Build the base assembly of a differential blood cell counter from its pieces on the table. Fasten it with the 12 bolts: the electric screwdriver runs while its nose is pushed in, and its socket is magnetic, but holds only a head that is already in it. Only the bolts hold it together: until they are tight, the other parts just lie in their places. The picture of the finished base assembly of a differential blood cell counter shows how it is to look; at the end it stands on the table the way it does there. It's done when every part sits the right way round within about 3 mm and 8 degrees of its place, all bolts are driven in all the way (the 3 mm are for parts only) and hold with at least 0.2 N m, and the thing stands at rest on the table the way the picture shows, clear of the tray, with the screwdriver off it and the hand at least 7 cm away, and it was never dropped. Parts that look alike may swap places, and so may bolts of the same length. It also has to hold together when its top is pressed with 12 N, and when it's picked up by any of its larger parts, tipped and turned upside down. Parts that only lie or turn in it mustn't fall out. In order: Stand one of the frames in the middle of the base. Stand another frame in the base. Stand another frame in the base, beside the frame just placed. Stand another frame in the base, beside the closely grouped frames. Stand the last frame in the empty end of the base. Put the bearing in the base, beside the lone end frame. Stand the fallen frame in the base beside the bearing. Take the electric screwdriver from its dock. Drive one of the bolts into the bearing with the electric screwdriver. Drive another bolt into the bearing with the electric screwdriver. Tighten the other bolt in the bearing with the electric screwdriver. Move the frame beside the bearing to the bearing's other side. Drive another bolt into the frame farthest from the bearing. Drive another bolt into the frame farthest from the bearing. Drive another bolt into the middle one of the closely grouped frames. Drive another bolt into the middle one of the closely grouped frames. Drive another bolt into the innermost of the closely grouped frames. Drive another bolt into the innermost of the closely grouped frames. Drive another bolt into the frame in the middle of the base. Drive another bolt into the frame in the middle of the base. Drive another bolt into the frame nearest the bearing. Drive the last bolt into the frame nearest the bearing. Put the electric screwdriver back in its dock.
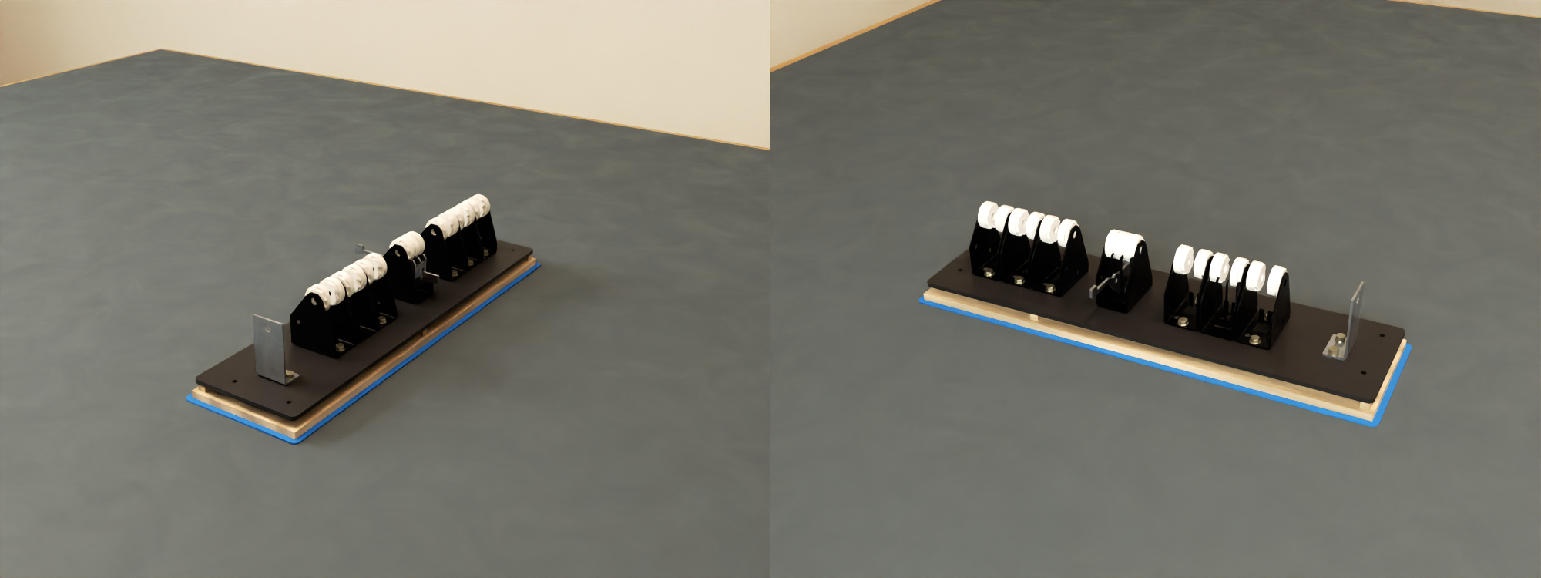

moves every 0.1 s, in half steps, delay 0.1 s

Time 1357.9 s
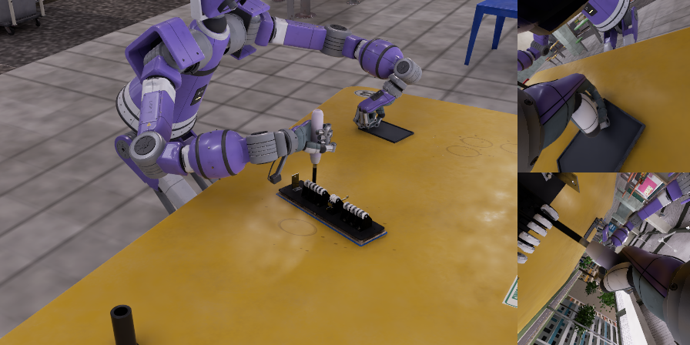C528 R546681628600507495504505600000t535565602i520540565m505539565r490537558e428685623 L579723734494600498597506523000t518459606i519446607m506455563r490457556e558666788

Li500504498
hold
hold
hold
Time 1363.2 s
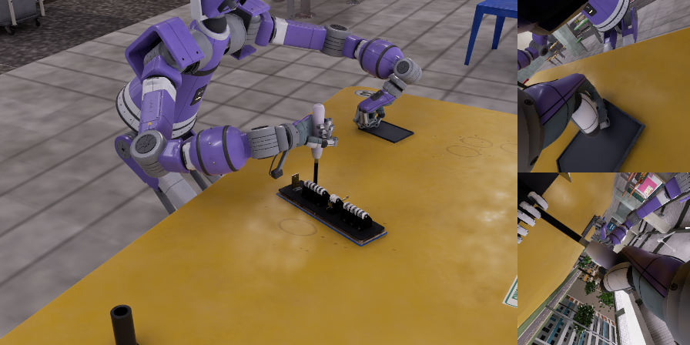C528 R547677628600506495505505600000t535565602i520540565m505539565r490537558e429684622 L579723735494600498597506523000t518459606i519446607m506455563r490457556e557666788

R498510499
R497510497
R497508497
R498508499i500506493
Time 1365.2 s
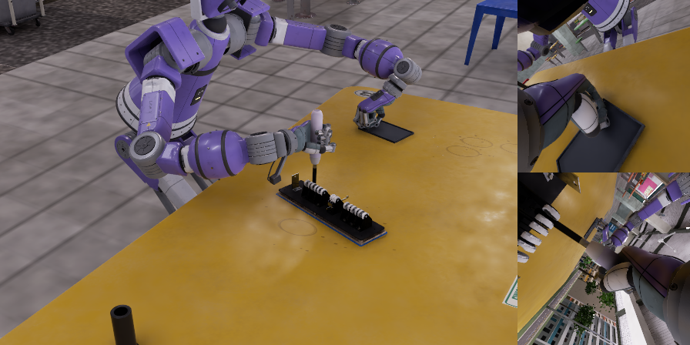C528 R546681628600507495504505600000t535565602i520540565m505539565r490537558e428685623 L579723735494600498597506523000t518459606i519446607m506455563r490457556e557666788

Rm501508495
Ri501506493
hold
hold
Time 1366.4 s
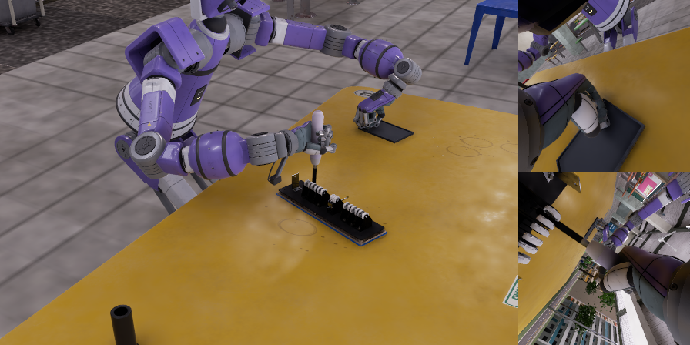C528 R546681628600508495505504600000t535565602i520540565m506539565r490537558e428685623 L579723735494600498597506523000t518459606i519446607m506455563r490457556e557666788

hold
R502508499
R504508499
hold
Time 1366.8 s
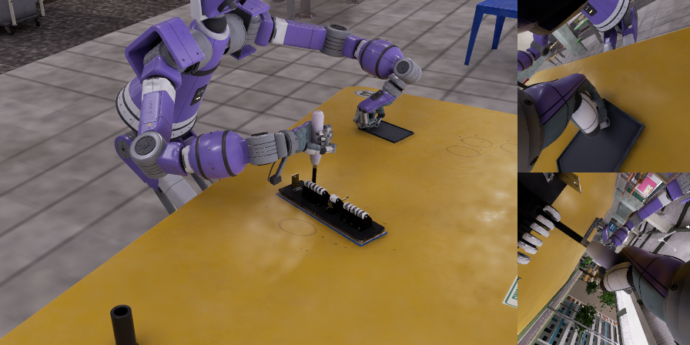C528 R546682628600508495505504600000t535565602i521540565m505539565r490537558e428685623 L579723735494600498597506523000t518459606i519446607m506455563r490457556e557666788

hold
R502506501
R501506502i500506493
Rr500507495
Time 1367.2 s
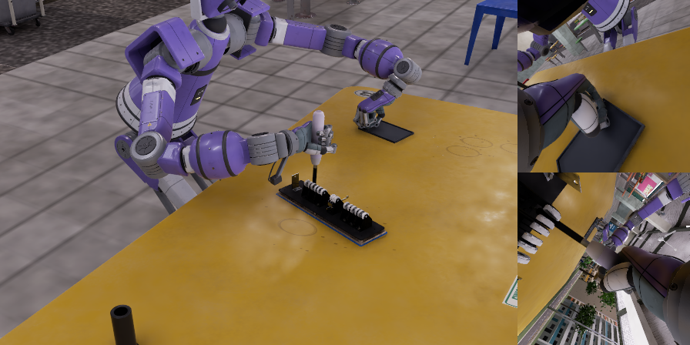C528 R546681628600508495505504600000t535564602i520540565m505539565r490537558e428685623 L579723735494600498597506523000t518459606i519446607m506455563r490457556e557666788

R498508499m501508495
hold
R499508496
R503506495
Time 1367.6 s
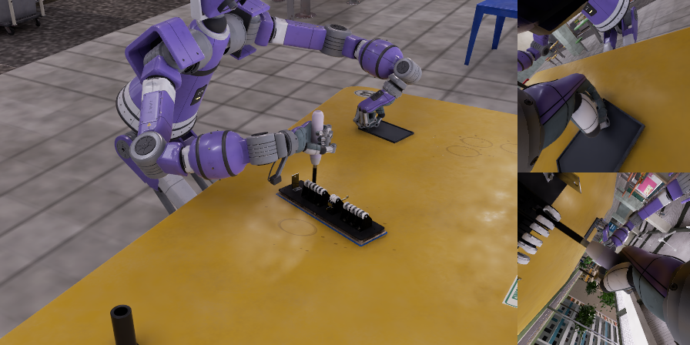C528 R546682628600508495505504600000t535565602i520540565m506539565r490537559e428685623 L579723735494600498597506523000t518459606i519446607m506455563r490457556e557666788

hold
R504508499
hold
R504508501
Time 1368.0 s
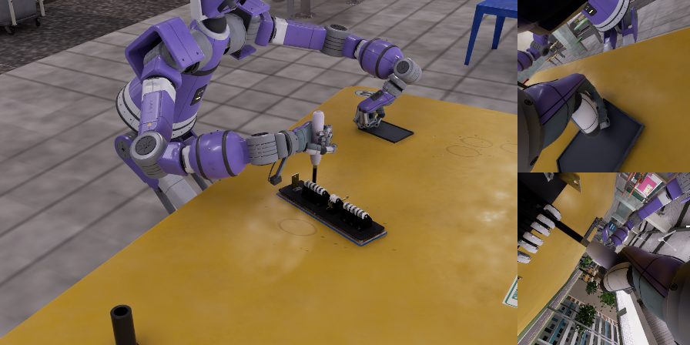C528 R546682627600508495505504600000t535565602i520540565m506539565r490537559e428685623 L579723735494600498597506523000t518459606i519446607m506455563r490457556e557666788

hold
Rm499508495
R501506502i501506493
R501506504r499507495
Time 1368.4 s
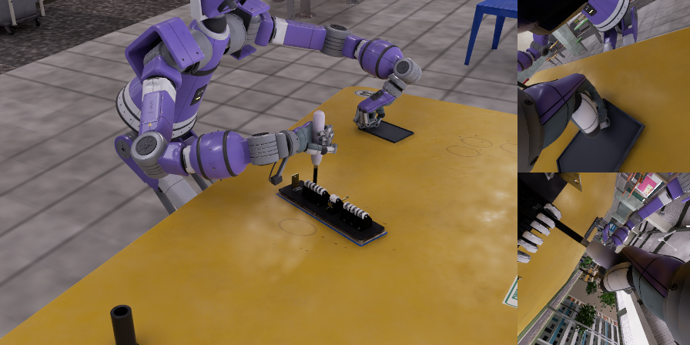C528 R547681628600508495505504600000t535565602i520540565m505539565r490537559e429685623 L579723735494600498597506523000t518459606i519446607m506455563r490457556e557666788

R499508504
R499508502
Rm500508494
R498506499
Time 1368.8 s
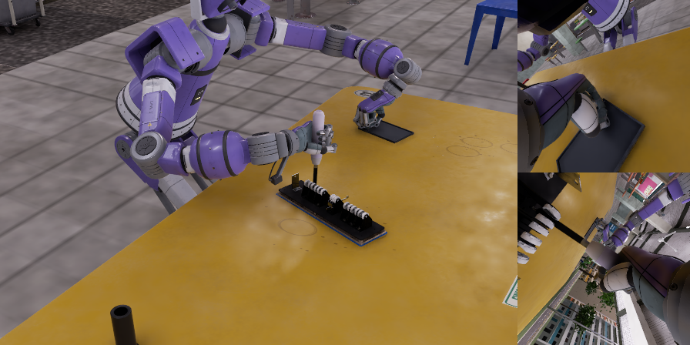C528 R546681628600508495505505600000t535565602i520540565m505539565r490537559e428685623 L579723735494600498597506523000t518459606i519446607m506455563r490457556e557666788

R498502499
R498502499
R499502498
R499504498
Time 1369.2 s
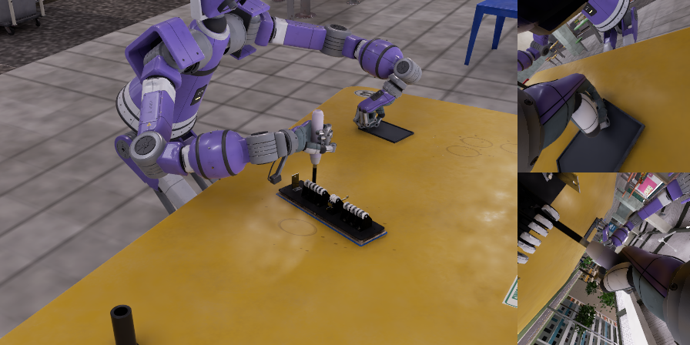C528 R546681628600508495505505600000t535565602i520540565m505539565r490537559e428685623 L579723735494600498597506523000t518459606i519446607m506455563r490457556e557666788

Rm501508494
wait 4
R502506499
R504510499
R504512499
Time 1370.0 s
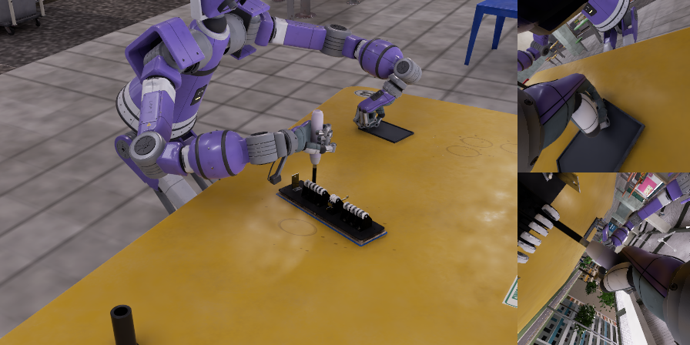C528 R546681628600507495505504600000t535565602i520540565m506539565r490537559e428685623 L579723735494600498597506523000t518459606i519446607m506455563r490457556e557666788

Rm500508495
hold
Rm499508495
Ri500506493
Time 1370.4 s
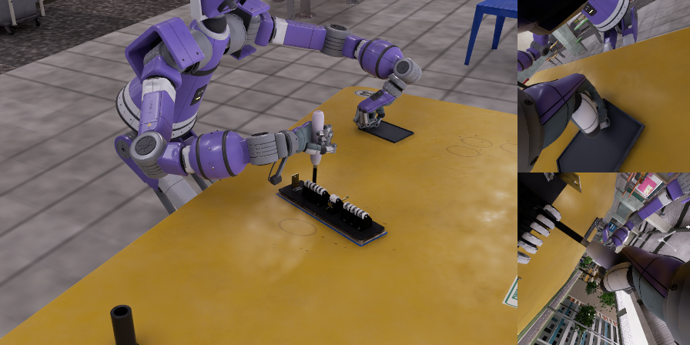C528 R546682628600508495505504600000t535565602i520540565m506539565r490537559e428685623 L579723735494600498597506523000t518459606i519446607m506455563r490457556e557666788

hold
hold
Rm500508494
hold
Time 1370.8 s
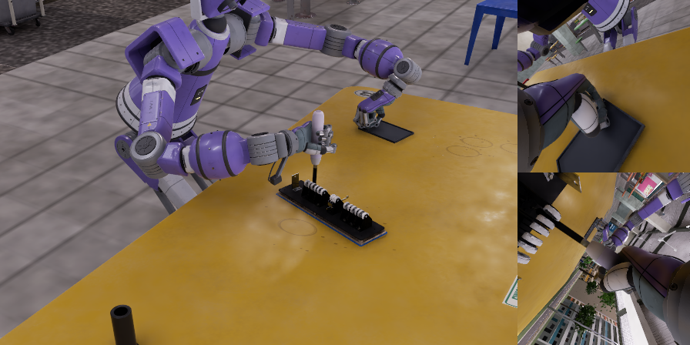C528 R546682628600508495505504600000t535565602i520540565m505539565r490537559e428685623 L579723735494600498597506523000t518459606i519446607m506455563r490457556e557666788

hold
hold
Rr500507494
hold
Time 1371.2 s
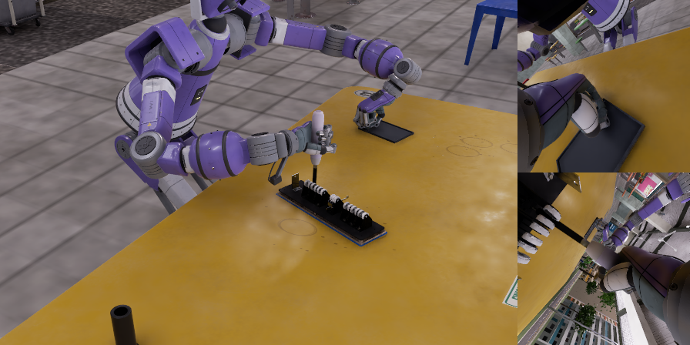C528 R546682628600508495505504600000t535565602i520540565m505539565r490537559e428685623 L579723735494600498597506523000t518459606i519446607m506455563r490457556e557666788

R501508498m501508494
Ri501506493 Lt500496498
R503506497
R505506496
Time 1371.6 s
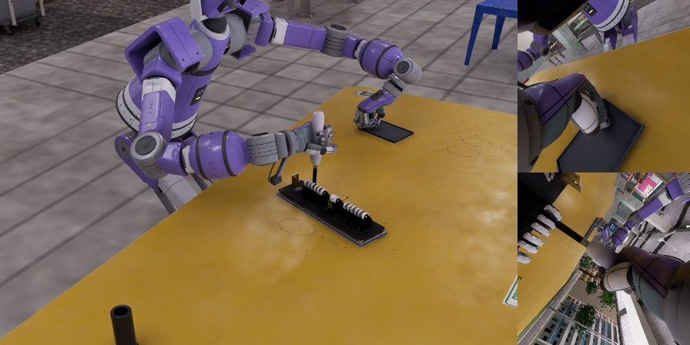C528 R546681627600508495505504600000t535565602i520540565m506539565r491537558e428685623 L579723735494600498597506523000t518459606i519446607m506455563r490457556e557666788

hold
R502508501m500508495
R501508504
Rr499507495
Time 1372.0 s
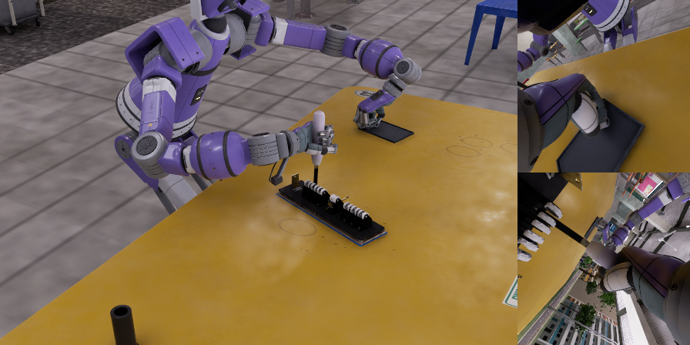C528 R547681627600508495505504600000t535565602i520540565m506539565r490537558e429685623 L579723735494600498597506523000t518459606i519446607m506455563r490457556e557666788

R499508502
R499506502
R499506502
R498508501m499508495
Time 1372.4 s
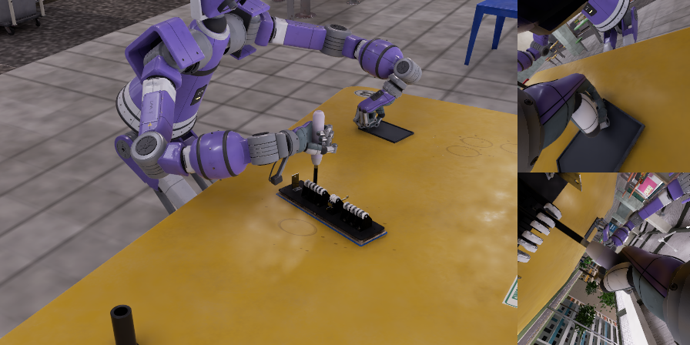C528 R546681628600508495505505600000t535565602i520540565m506539565r490537559e429685623 L579723735494600498597506523000t518459606i519446607m506455563r490457556e557666788

hold
R498508499
R498506499
R498506499
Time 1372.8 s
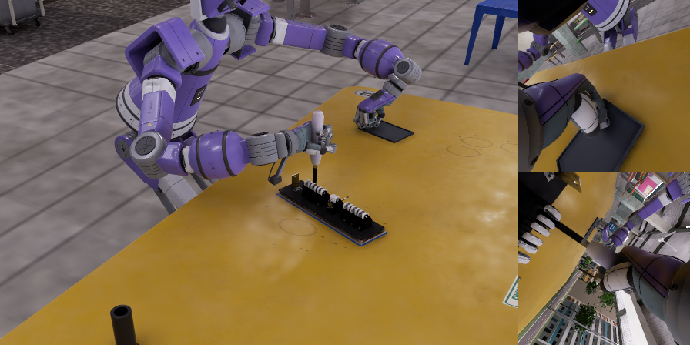C528 R546681628600508495505504600000t535565602i520540565m505539565r490537559e428685623 L579723735494600498597506523000t518459606i519446607m506455563r490457556e557666788

Rm500508494
R499508496
hold
R501508496
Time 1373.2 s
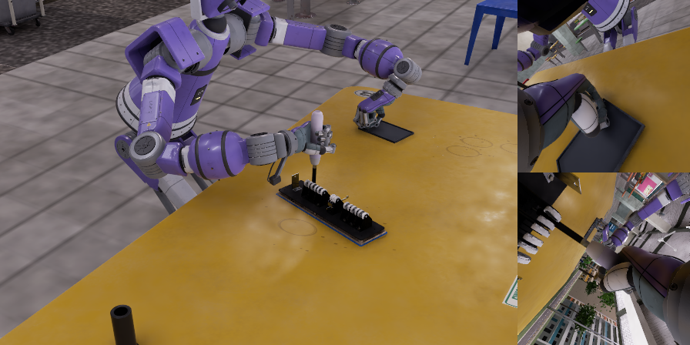C528 R546681627600508495505504600000t535565602i520540565m505539565r490537558e428685623 L579723735494600498597506523000t518459606i519446607m506455563r490457556e557666788

R503506495
R503506495m501508494
R503508497
R503508497
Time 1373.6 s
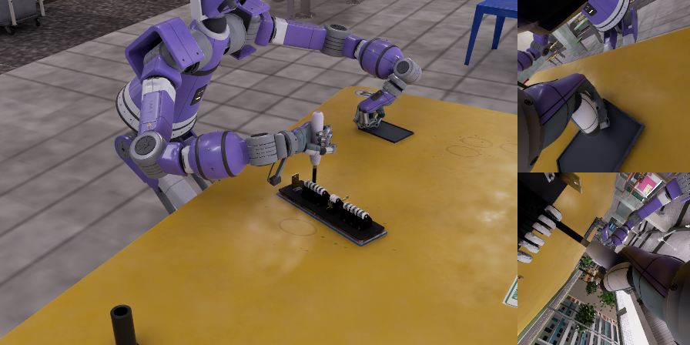C528 R546681627600508495505503600000t535565602i520540565m506539565r490537558e428685623 L579723735494600498597506523000t518459606i519446607m506455563r490457556e557666788

Rr499508495
R504506499m500508495
hold
R504508501
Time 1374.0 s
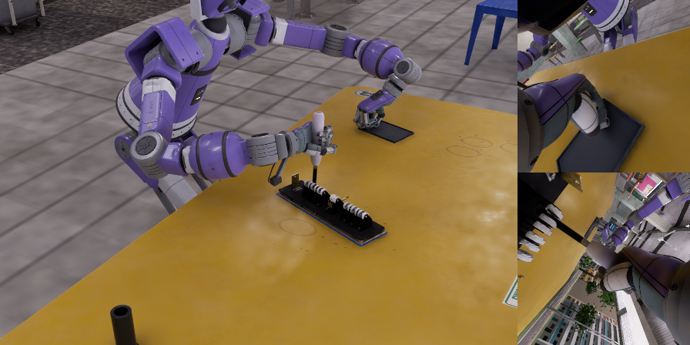C528 R546682627600508495505504600000t535565602i520540565m506539565r490537559e429685623 L579723735494600498597506523000t518459606i519446607m506455563r490457556e557666788

R504504501
R504502501
R504502501
R502502501
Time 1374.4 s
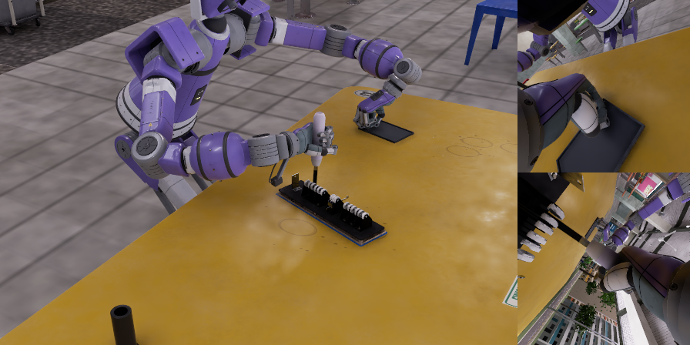C528 R547682627600508495505504600000t535565602i520540565m506539565r490537559e429685623 L579723735494600498597506523000t518459606i519446607m506455563r490457556e557666788

R503502503
Rr500507495
R503502503m499508494
R501502504
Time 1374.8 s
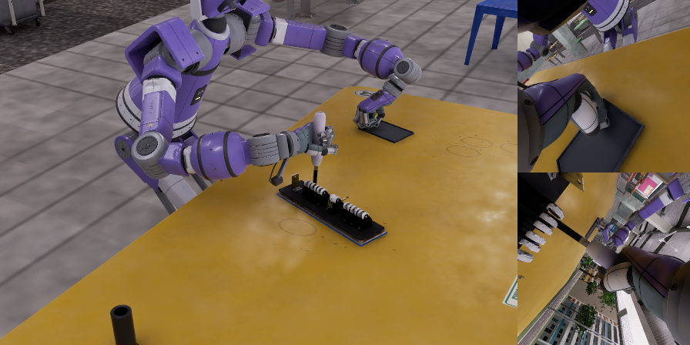C528 R547682627600508495505505600000t535565602i520540565m505539565r490537559e429685623 L579723735494600498597506523000t518459606i519446607m506455563r490457556e557666788

hold
R499502502
hold
R499502502r499507494
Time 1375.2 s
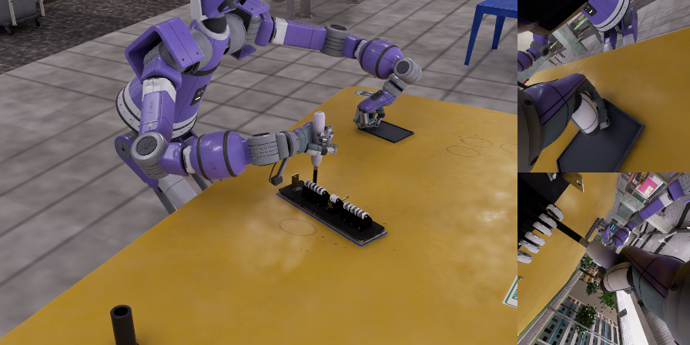C528 R547682628600508495504505600000t535565602i520540565m505539565r490537559e429685623 L579723735494600498597506523000t518459606i519446607m506455563r490457556e557666788

hold
R499500502m501508494
R498498501
R496496499
R498496499
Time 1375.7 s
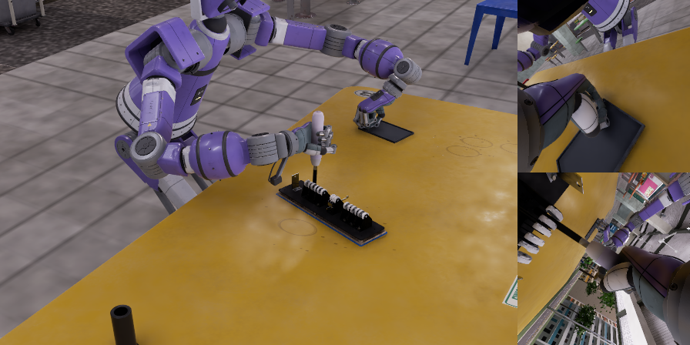C528 R546682628600507495504505600000t535565602i520540565m506539565r490537559e428685623 L579723735494600498597506523000t518459606i519446607m506455563r490457556e557666788

hold
hold
hold
hold
Rr500507494
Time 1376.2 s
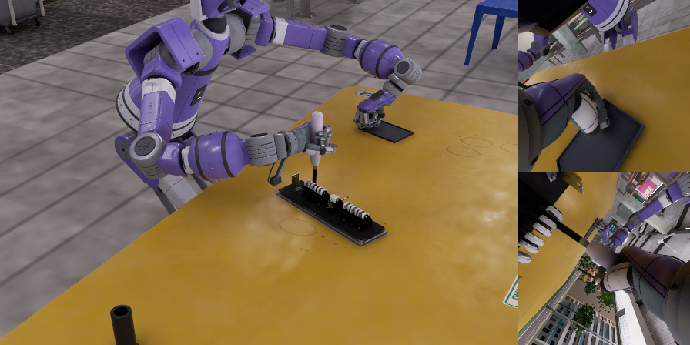C528 R546682628600506495504505600000t535565602i520540565m506539565r491537559e428685623 L579723735494600498597506523000t518459606i519446607m506455563r490457556e557666788

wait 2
R502504499
R501506498m499508495
R501510498
R502512499
